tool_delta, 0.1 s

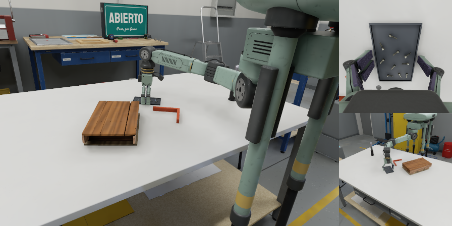R -98 450 1193, -1 100 0, 2 0 100, 105. Base. Camera 460, 2 40 92, 100 -5 0

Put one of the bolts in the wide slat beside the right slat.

R499499493500500500500 B500500500
